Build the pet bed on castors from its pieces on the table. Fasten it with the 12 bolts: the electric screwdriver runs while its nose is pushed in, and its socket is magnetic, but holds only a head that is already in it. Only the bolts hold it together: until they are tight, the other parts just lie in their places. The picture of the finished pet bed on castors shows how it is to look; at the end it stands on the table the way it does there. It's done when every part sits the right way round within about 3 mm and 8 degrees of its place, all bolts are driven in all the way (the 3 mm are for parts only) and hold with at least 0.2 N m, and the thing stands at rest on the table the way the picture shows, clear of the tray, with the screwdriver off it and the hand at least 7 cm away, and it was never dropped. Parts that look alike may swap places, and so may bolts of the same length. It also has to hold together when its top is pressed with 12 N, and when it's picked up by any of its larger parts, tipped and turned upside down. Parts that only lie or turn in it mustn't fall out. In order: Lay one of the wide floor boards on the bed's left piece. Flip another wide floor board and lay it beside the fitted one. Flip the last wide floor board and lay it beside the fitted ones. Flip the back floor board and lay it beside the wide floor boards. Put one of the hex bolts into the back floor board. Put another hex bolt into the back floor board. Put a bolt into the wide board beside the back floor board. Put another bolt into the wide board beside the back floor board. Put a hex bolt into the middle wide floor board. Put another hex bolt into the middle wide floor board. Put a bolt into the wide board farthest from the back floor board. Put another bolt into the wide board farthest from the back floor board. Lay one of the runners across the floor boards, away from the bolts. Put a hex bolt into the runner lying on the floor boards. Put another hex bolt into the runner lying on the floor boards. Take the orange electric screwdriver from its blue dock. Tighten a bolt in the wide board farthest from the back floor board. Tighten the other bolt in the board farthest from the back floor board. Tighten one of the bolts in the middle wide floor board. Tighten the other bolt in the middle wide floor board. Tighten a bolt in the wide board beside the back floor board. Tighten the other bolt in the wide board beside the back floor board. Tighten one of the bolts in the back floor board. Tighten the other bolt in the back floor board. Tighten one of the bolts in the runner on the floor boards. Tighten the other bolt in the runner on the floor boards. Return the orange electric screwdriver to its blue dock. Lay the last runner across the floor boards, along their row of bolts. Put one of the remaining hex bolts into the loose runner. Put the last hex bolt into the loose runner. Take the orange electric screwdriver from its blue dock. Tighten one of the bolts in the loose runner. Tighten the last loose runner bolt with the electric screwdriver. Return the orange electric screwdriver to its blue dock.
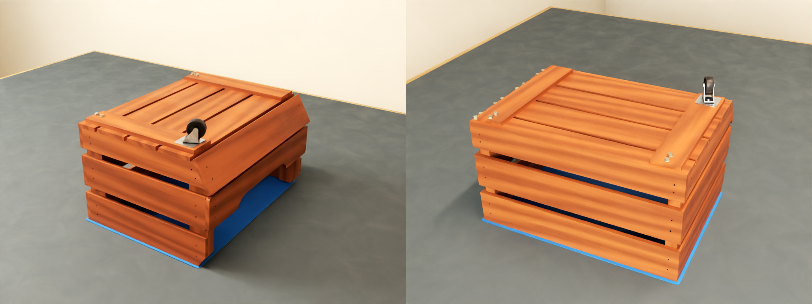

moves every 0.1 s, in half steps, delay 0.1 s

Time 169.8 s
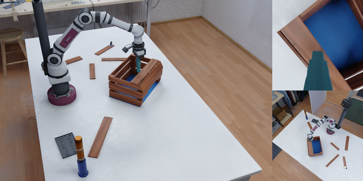C538 R508743606504600496469505595000

R473500476502540501500
R475502477502540501500
R475502477502540501500
R476504478502540501500
R478504480502540501500
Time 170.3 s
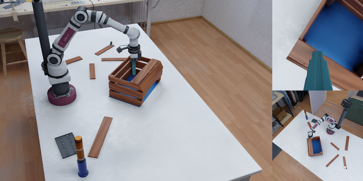C538 R502743600502600497501503600000

R481508482502540501500
R484508488502540501500
R488508490502540501500
R492510494502536501500
R495514496502530501500
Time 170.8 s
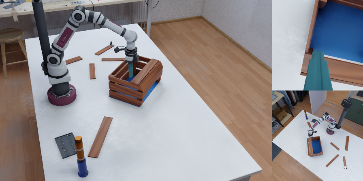C538 R498745596501600498536501593000

R497520500502518501500
R499524502
R500518500
hold
hold
